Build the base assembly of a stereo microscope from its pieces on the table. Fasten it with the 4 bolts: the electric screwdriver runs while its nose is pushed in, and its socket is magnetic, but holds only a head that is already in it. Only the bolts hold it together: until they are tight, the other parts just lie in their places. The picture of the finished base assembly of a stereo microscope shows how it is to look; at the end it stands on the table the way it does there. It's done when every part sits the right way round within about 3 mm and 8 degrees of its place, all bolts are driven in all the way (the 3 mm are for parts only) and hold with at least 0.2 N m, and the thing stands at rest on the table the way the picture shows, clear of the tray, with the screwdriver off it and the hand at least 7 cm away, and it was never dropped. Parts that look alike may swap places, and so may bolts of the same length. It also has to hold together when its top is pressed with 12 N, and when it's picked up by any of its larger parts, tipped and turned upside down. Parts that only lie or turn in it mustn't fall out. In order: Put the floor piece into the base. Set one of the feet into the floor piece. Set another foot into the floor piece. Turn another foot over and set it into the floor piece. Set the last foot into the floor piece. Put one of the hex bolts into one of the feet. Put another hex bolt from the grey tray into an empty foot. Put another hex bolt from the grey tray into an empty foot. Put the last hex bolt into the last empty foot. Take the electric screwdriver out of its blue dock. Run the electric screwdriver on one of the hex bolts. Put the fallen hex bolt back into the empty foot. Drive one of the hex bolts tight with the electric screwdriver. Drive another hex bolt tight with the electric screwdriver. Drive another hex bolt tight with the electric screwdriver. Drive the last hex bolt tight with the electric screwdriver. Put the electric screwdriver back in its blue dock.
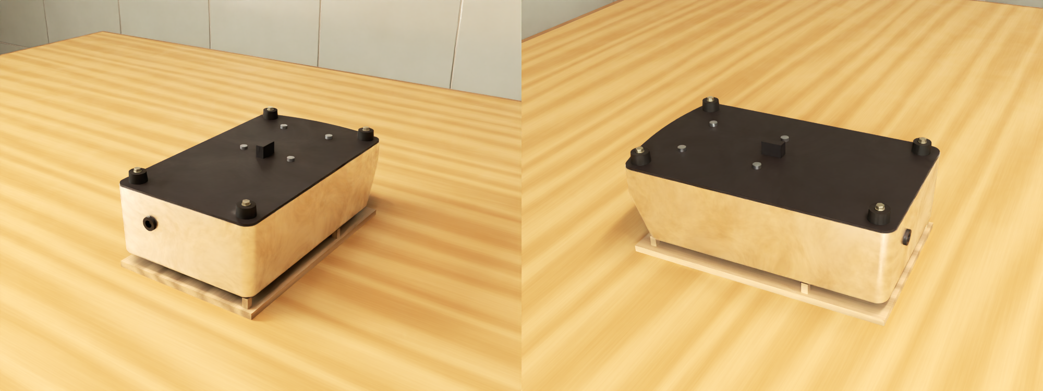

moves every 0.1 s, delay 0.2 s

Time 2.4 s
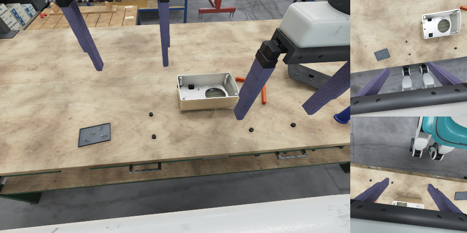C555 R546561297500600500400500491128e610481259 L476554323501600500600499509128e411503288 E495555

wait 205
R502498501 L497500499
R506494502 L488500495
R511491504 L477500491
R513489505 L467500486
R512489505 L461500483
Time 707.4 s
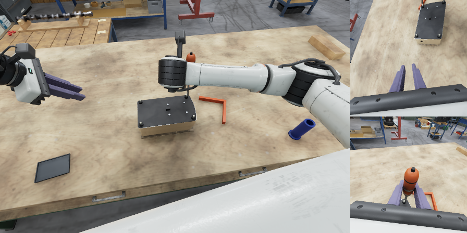C555 R514596373524560576595500470032e573559316 L418598345531584543547526416022e376551244 E484555

hold
hold
R500505500
hold
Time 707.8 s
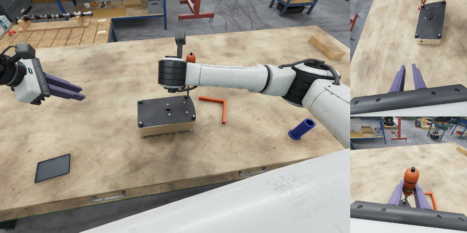C555 R514596373524560576595500470032e573559316 L418598345531584543547526416022e376551244 E484555

hold
hold
hold
hold
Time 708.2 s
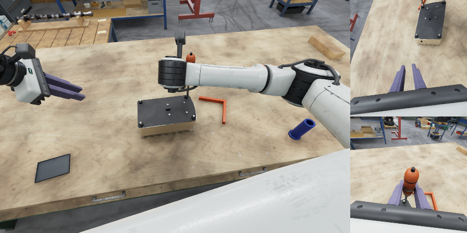C555 R514596372524560576595500470032e573559316 L418598345531584544547526416022e376551244 E484555

hold
Re500506497
hold
hold
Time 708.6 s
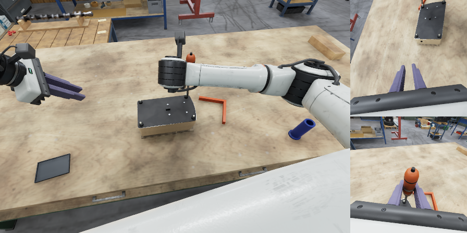C555 R514596373524560576595500470032e573559316 L418598345531584543547526416022e376551244 E484555

hold
R501506500
hold
hold
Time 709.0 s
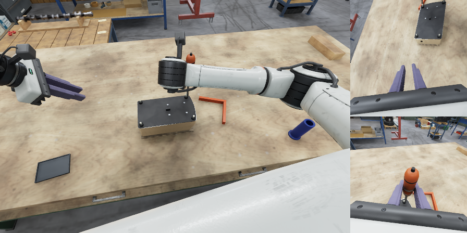C555 R514596373524560576595500470032e572561315 L418598345531584543547526416022e376552244 E484555

hold
hold
hold
hold
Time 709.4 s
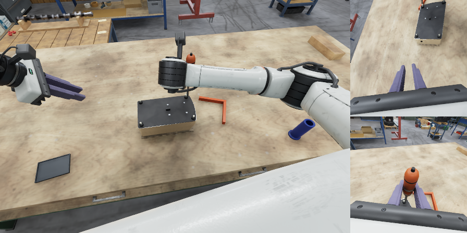C555 R514596373524560576595500470032e573561315 L418598345531584544547526416022e376552244 E484555

hold
hold
hold
hold
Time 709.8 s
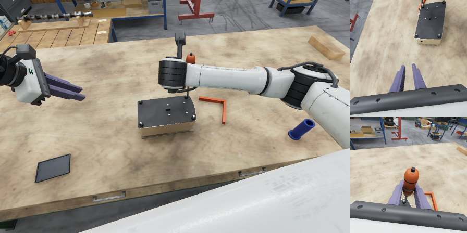C555 R514596373524560576595500470032e573561315 L418598345531584544547526416022e376552244 E484555

hold
hold
hold
hold
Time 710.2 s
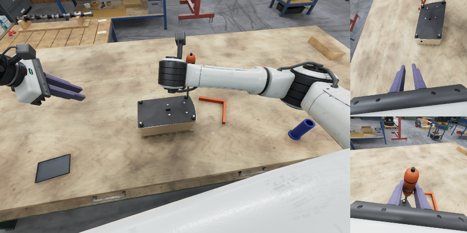C555 R514596373524560576595500470032e573561315 L418598345531584544547526416022e376552244 E484555

hold
hold
hold
R500505501
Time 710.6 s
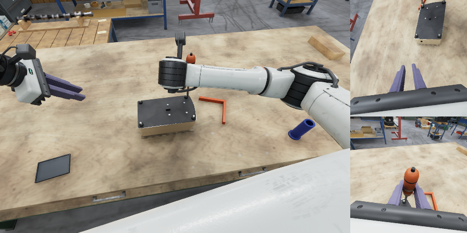C555 R514596373524560576595500470032e573561315 L418598345531584544547526416022e376552244 E484555

R500501501
R500497500e500493503
R501498500
hold
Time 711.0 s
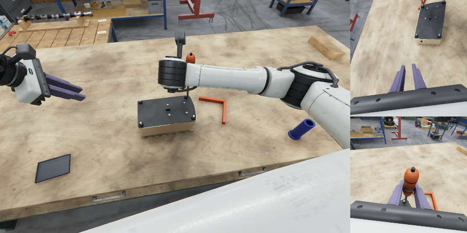C555 R514596373524560576595500470032e572561315 L418598345531584543547526416022e376552244 E484555

hold
R500500500
hold
hold
hold
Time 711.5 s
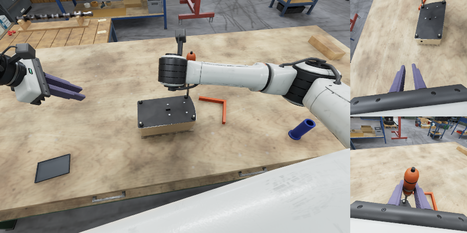C555 R514595372524561576595500470032e573559316 L418598345531584543547526416022e376551244 E484555

hold
R500502500
R500504500
R500505500
hold
R500504501
